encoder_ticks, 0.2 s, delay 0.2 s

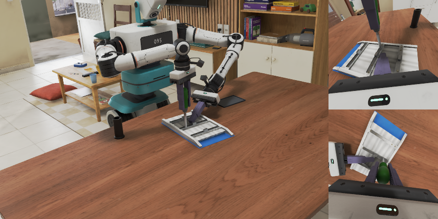R joints 92 32 -83 96 -88 98 -128, 472 -132 128, 1 0 -100, 21 -98 0, 35. L joints 80 35 -112 104 118 -4 135, 450 -75 29, 19 -87 -46, -98 -21 -1, 0. Torso joints 269. Base. Camera 1553 -1097 722, -73 57 -39, 64 77 -7
3090,2416,1108,3140,1048,3161,587,35,2959,2444,769,3232,3386,2003,3580,0,269,0,0,2048

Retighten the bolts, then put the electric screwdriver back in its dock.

3108,2403,1117,3096,1058,3180,558,0,2960,2442,764,3229,3387,2001,3582,0,269,0,0,2048
